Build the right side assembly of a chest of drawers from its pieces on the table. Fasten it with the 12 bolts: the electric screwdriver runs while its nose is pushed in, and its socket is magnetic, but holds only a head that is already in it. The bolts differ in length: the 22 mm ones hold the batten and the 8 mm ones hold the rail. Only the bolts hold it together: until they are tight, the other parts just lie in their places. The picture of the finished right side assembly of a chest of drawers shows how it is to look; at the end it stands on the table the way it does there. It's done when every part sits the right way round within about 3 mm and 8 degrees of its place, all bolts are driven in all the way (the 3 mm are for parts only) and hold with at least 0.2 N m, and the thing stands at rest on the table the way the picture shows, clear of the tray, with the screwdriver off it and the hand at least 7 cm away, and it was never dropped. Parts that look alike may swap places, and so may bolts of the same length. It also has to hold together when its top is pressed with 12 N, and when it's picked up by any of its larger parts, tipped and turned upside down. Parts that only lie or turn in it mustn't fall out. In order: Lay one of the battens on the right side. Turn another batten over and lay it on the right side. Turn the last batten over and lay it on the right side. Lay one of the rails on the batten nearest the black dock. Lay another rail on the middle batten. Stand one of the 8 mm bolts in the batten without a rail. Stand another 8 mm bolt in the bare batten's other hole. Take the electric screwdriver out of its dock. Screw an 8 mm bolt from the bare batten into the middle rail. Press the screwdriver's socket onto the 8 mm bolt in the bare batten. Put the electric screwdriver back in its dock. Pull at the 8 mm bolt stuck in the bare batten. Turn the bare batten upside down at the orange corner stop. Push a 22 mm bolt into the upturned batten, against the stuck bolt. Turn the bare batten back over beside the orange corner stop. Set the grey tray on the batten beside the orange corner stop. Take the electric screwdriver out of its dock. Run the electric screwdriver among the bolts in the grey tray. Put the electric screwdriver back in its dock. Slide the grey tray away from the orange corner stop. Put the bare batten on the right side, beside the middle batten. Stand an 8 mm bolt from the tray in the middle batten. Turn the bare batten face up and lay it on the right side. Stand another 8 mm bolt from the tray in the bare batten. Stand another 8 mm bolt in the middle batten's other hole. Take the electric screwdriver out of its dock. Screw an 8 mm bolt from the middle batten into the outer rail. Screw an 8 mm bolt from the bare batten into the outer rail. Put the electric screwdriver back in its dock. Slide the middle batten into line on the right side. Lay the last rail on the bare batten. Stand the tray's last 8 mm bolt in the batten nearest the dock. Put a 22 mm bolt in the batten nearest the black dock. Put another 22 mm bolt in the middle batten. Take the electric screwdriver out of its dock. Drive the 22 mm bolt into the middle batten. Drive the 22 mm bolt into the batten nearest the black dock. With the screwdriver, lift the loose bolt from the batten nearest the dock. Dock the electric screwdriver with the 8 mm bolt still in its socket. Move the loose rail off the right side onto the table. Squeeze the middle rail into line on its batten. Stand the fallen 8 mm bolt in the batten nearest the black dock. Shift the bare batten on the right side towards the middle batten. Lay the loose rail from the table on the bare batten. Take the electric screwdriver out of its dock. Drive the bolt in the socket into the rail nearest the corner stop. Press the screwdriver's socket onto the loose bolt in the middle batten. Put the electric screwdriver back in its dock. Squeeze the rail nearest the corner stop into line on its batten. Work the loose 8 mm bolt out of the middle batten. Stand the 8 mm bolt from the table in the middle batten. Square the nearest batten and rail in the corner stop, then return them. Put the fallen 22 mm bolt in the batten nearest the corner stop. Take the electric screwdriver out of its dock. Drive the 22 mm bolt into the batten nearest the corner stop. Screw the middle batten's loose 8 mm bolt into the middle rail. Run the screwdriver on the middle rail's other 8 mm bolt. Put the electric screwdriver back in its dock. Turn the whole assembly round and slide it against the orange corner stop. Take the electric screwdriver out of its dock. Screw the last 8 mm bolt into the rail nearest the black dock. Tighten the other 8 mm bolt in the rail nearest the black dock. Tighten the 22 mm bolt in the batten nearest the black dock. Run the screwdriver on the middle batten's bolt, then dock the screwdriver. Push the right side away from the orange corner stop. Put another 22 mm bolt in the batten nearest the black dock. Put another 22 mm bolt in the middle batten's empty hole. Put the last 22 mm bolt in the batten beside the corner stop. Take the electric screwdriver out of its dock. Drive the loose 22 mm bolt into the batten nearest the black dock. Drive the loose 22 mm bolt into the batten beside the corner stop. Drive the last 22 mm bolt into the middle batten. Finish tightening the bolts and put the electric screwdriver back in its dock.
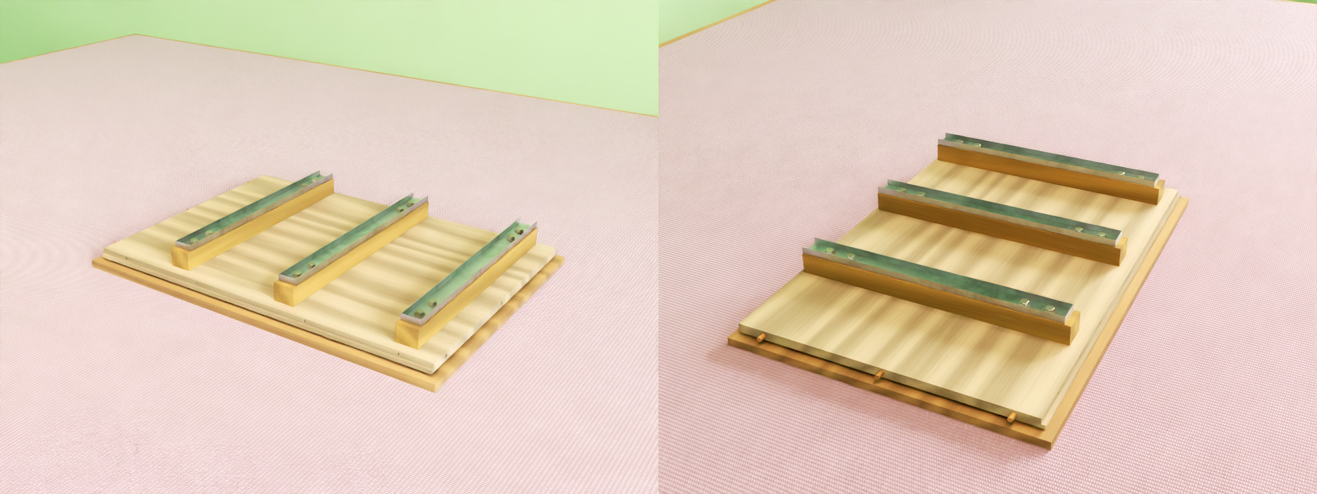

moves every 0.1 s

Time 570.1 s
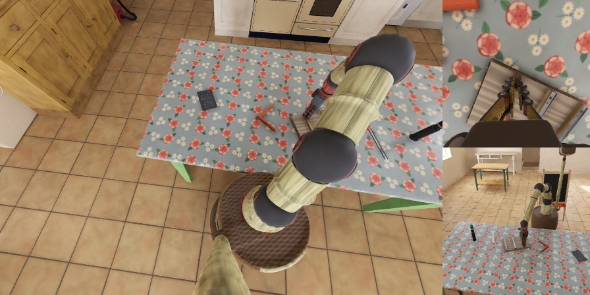C566 R624706394500600503575498566006e582565327

hold
hold
hold
hold
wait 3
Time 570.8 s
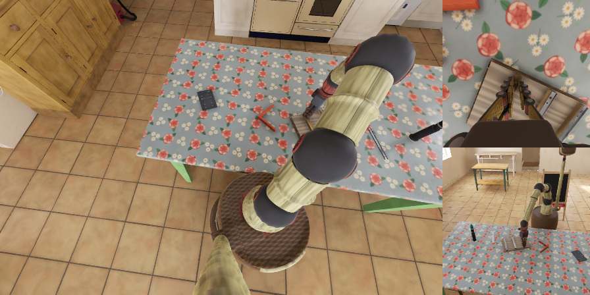C566 R624706394500600503575498566011e582565327

hold
hold
hold
hold
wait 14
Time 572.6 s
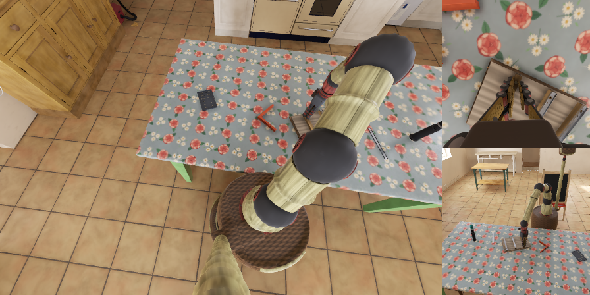C566 R624706394500600503575498566011e582565327

hold
hold
hold
hold
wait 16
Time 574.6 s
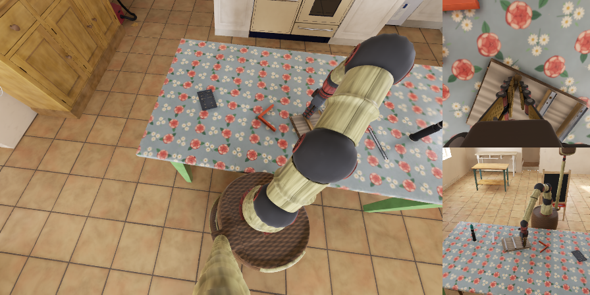C566 R624706394500600503575498566011e582565327

hold
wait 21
R500496498
R500493498
R496489499500501500500
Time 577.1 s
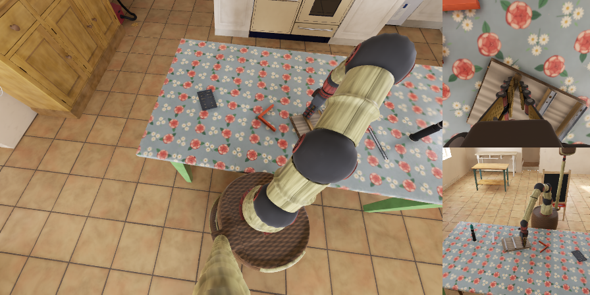C566 R624705394500600503575498566011e582565326

R490487501500504500500
R480487503500508500500
R470488505500512500500
R460491506500517500500
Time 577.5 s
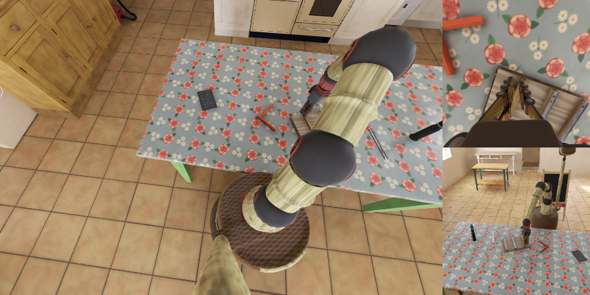C566 R616701395501600503582498557011e577561325

R453494508500520500500
R448497508499521500500
R447497509500522501500
R447498508500522501500
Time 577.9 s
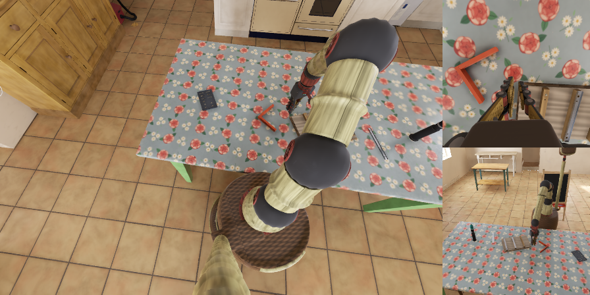C566 R596700399502600503596497530011e566558326

R448497508500522501500
R447498509500522501500
R447498510500523501500
R448499511500523501500
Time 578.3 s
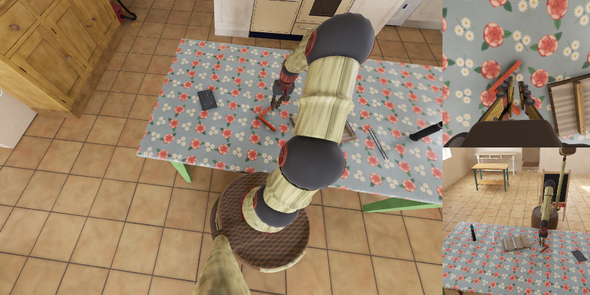C566 R573699403502600502600498497011e555557328

R449500511500522501500
R448499510500522501500
R447498510500522501500
R447497510501522501500
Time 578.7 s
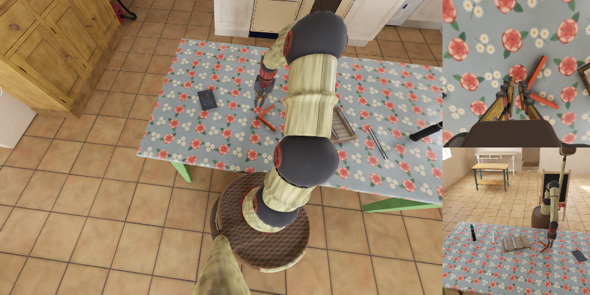C566 R551700408503600501594498465011e545558331

R448498510501522502500
R448498509500522502500
R448500509500522501500
R448500510500522501500
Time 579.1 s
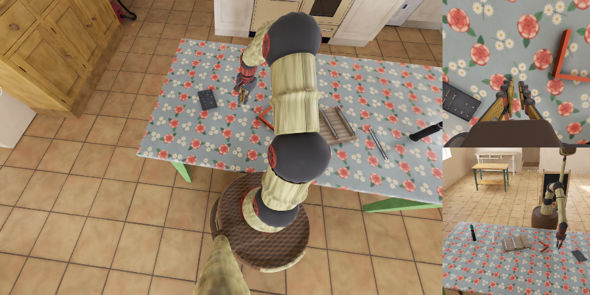C566 R532700411502600501580499440011e535560334

R447498511501523501500
R447498510501523501500
R448499509501522501500
R450499509500521502500
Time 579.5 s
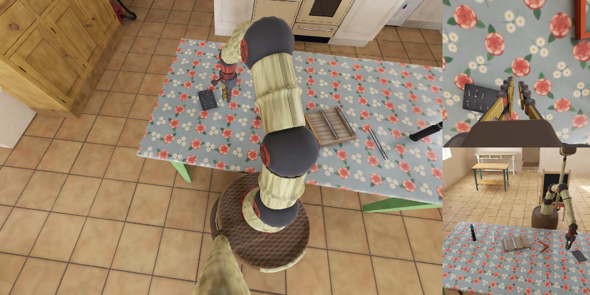C566 R507700416502600501552500415011e524564337

R451500508500521502500
R458503506501518501500
R466507505501515501500
R477509504501510501500
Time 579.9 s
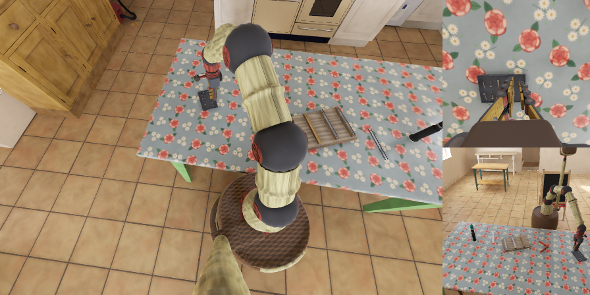C566 R488702419501600501527501404011e515569339

R488511502500506501500
R496510500
R500508500
R501504500
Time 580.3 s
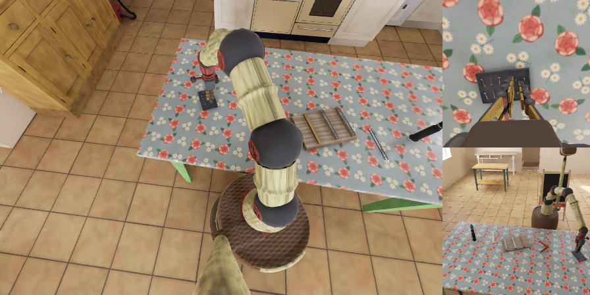C567 R485707419500600500522500402011e513573341

R501502499
hold
hold
R501498500
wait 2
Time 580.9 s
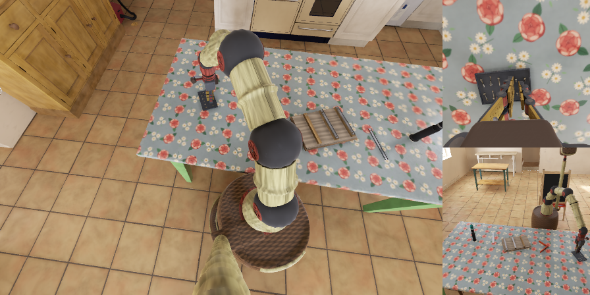C566 R484708420500600501522501402011e513573342

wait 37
R501499499
R501501499
R502504500500499500500
R502506500
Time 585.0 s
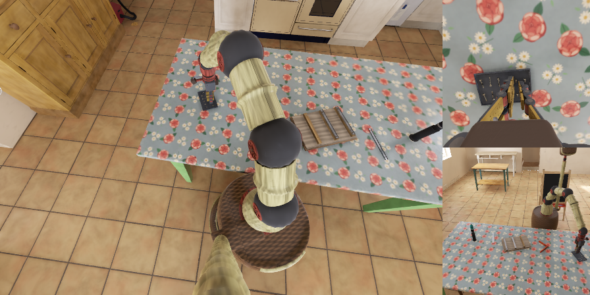C566 R485709420500600501523501403011e513574342

R502506500500499500500
R501505499
R501503499
R501503499
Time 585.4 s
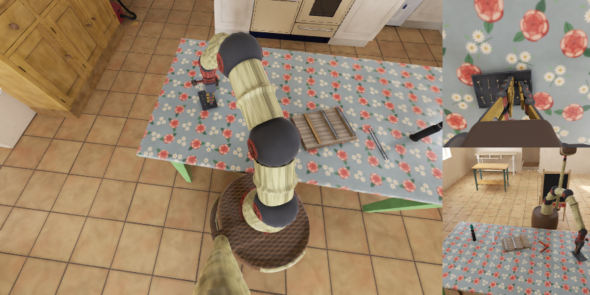C567 R485712420500600501524500403011e512575343

hold
R501501499
hold
hold
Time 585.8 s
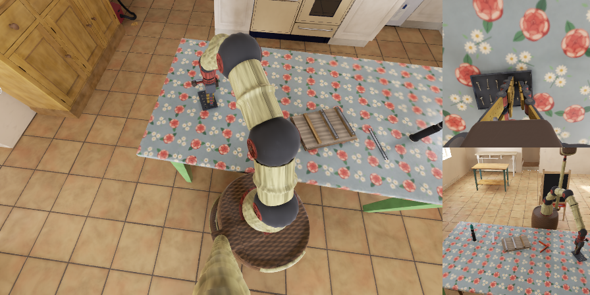C566 R485713420500600501524501403011e512576344

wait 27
R501498499500499500489
hold
hold
hold
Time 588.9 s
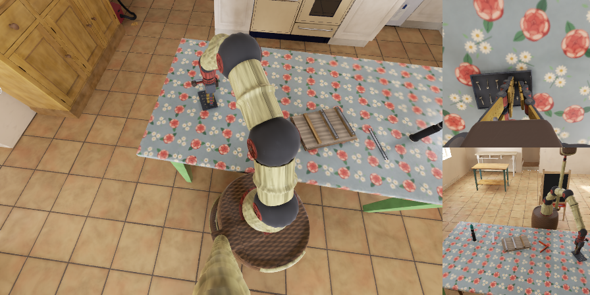C566 R485713420500600501524500403008e512576344

hold
hold
hold
hold
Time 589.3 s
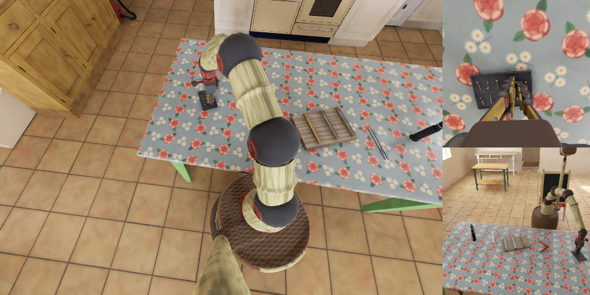C566 R485713420500600501524500403006e512576344

hold
hold
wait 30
R501496500
R501493499
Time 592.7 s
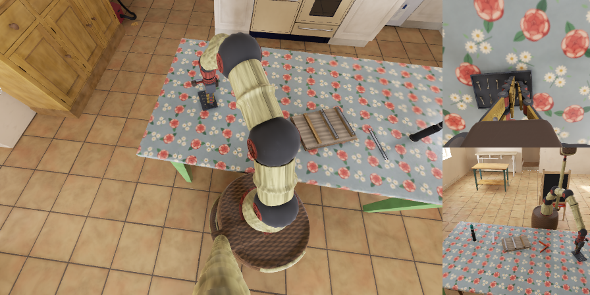C567 R485712420500600501524500403006e512576343

R501487499
R502482499
R502475500
R503471500500499500500
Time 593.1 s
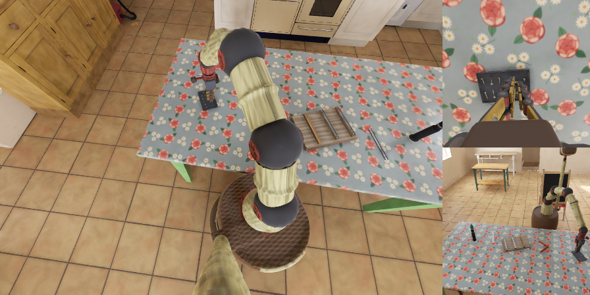C567 R485704420500600501525501403006e513572341

R508472497500495500500
R516477492500490500500
R527485486500483500500
R537491481499477500500
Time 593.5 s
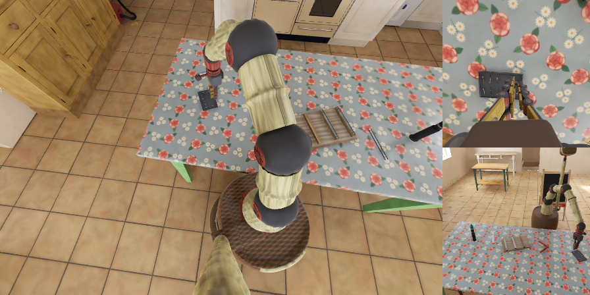C566 R493696416500600502543501410006e518564336

R543496477499472500500
R546496476500469500500
R548497474500468500500
R548498474499468499500
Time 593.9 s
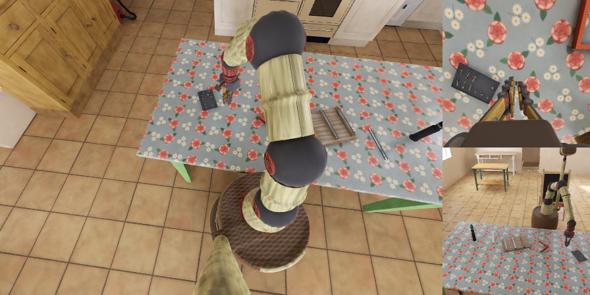C566 R513696406499600502578502437006e527557329

R548499474499467499500
R549499474500467499500
R551499474500467499500
R551499474499467499500
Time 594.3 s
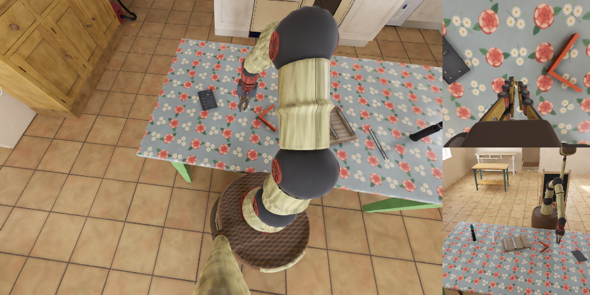C566 R533696396499600502598501481006e537552322

R550499474499467499500
R550500474500467499500
R549499474500467499500
R549499474500467499500
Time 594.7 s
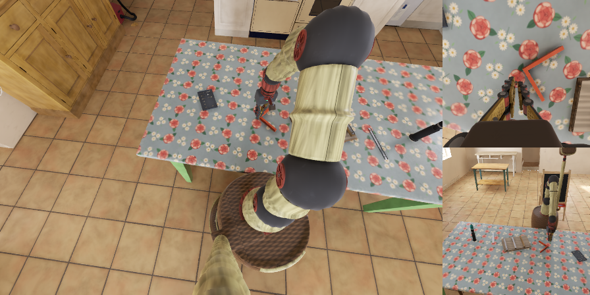C566 R554696385499600502595500530006e546548316

R547500476500469499500
R544503478500471499500
R536506482499476498500
R526510486499482498500
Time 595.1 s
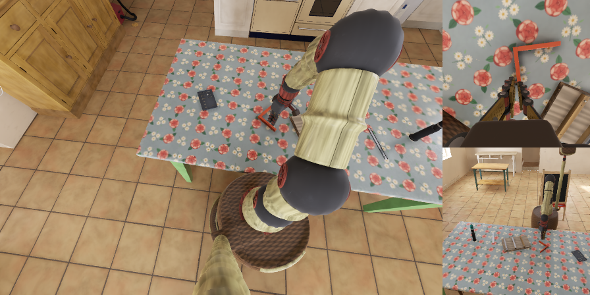C566 R571699377499600501577500564006e554548313

R515514491500489499500
R506515495500495499500
R501512498
R499508500
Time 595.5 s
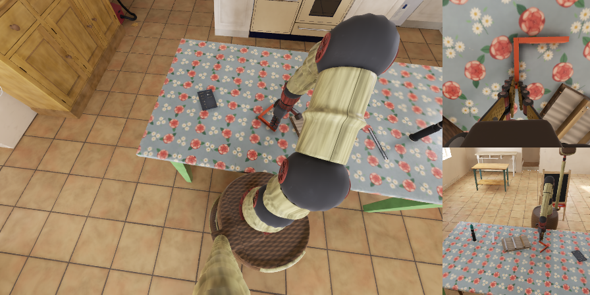C566 R574705375500600500572499569006e557551315

R499504499
R500501499
R500499499
R499499499
hold
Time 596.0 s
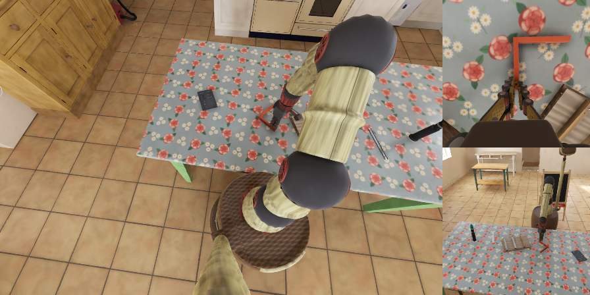C566 R574706376500600501572499569006e557552317

hold
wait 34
R500499499
R500500499
R499502498
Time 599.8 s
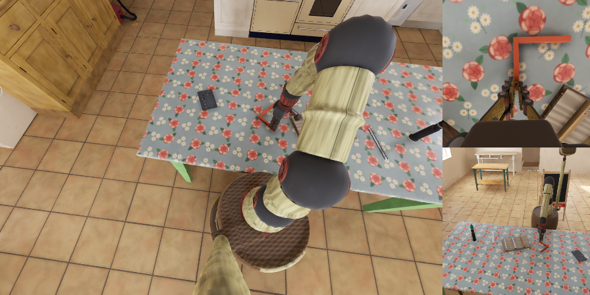C566 R574707376500600501572499569006e557552317

R499502498
R499502499
R500502499
hold
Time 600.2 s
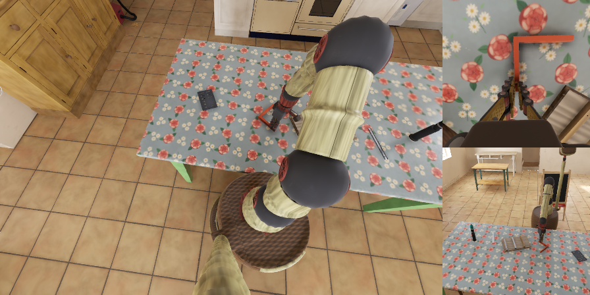C566 R574708375500600501572499569006e557553318

R499500499
hold
R499499499500499500514
R500498499500499500506
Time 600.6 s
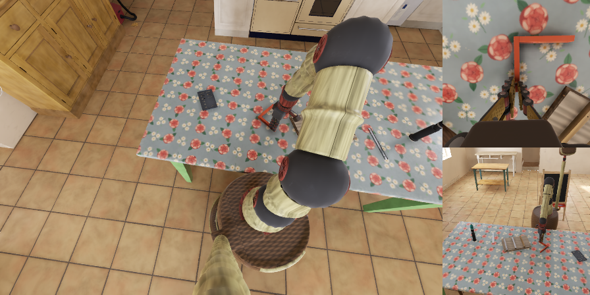C566 R574709375500600501572499569006e557553318

hold
hold
hold
hold
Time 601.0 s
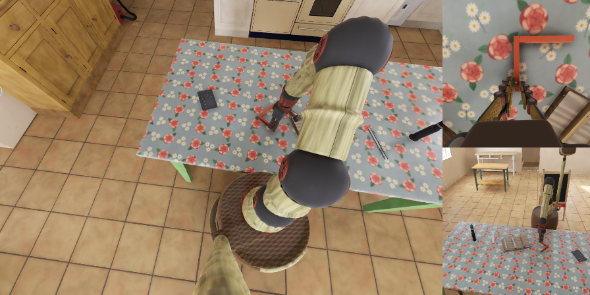C566 R574709375500600500572499570012e557553318

hold
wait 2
R499497499
R499496499
R499495499497501497500
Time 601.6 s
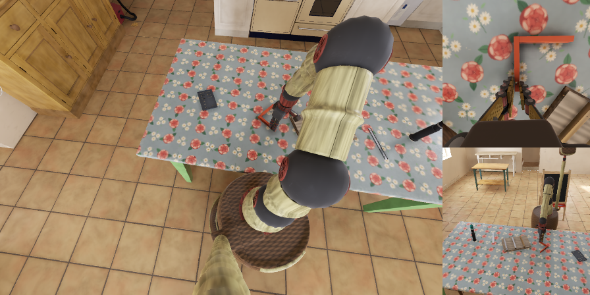C566 R574708375500600500572499570012e557553318

R498494500494501494500
R497493502490500490500
R497493502486500486500
R497494503482501483500
